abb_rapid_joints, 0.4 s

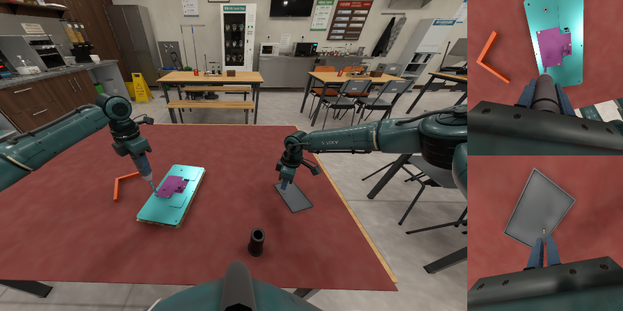R joints 100 26 -129 76 -70 60 157, 542 -193 52, 1 -1 -100, -90 43 -1, 8. L joints 75 53 -65 90 81 -103 2, 502 316 179, 0 0 -100, -53 -85 0, 36. Torso joints 352. Base. Camera 116 2 533, 79 2 -61, 2 -100 0
T_ROB_R: MoveAbsJ [100.2,26.3,-129.0,76.2,-70.5,59.6,156.8], vmax, fine, tool0;
T_ROB_R: g_MoveTo 8.4;
T_ROB_L: MoveAbsJ [75.1,52.6,-65.1,89.9,80.7,-102.9,2.2], vmax, fine, tool0;
T_ROB_L: g_MoveTo 36.0;
Set_torso [352.3];
Set_base [0.0,0.0,0.0];

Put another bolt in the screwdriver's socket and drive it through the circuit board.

T_ROB_R: g_MoveTo 9.2;
T_ROB_L: MoveAbsJ [74.8,52.7,-65.1,90.0,80.6,-102.5,2.2], vmax, fine, tool0;
T_ROB_L: g_MoveTo 0.2;
Set_base [0.0,0.1,0.0];
